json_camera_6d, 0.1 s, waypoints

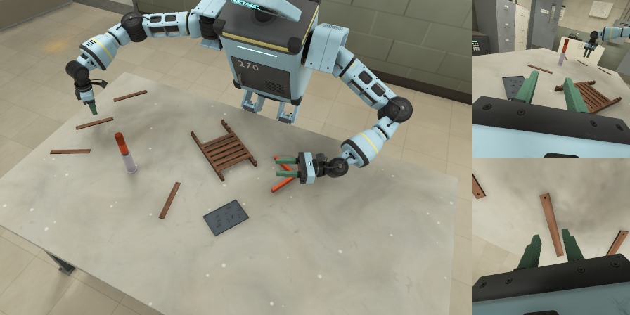R -657 -224 1544, 0 64 77, 38 71 -59, 38. L 156 36 1217, -100 -1 1, 1 -76 65, 46. Base. Camera 1118, 0 -65 -76
{"right": {"position": [-0.657, -0.224, 1.544], "rotation": [0.925, -0.290, 0.244, 0.379, 0.710, -0.593], "gripper": 0.038}, "left": {"position": [0.156, 0.036, 1.217], "rotation": [-0.001, -0.648, -0.761, 0.010, -0.761, 0.648], "gripper": 0.046}, "base": [0.000, 0.000, 0.000]}

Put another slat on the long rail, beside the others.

{"right": {"position": [-0.662, -0.218, 1.550], "rotation": [0.922, -0.298, 0.246, 0.387, 0.708, -0.591], "gripper": 0.033}, "left": {"position": [0.156, 0.036, 1.218], "rotation": [-0.011, -0.649, -0.761, 0.006, -0.761, 0.649], "gripper": 0.046}, "base": [0.000, 0.000, 0.000]}
